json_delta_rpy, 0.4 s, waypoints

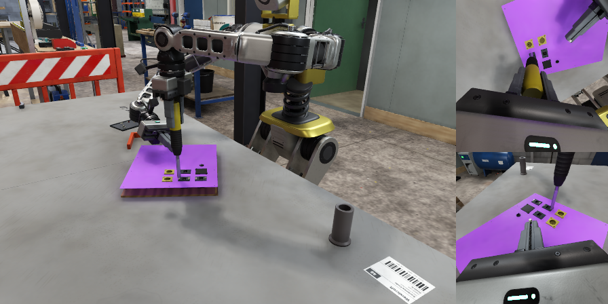R 434 -6 77, -17 92 -36, 94 25 21, 2. L 477 114 204, 0 0 -100, -87 -50 0, 30. Base. Camera 836 921 485, -50 -77 -39, -84 55 0

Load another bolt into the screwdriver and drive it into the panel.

{"right": {"position": {"x": -0.4, "y": -0.2, "z": 0.3}, "grip": 0.00}, "left": {"position": {"x": -9.4, "y": -15.1, "z": 27.3}, "rotation": {"roll": -0.1, "pitch": 0.0, "yaw": 0.0}, "grip": 0.19}, "base": {"forward": -0.2, "left": 0.0, "turn_left": 0.0}}
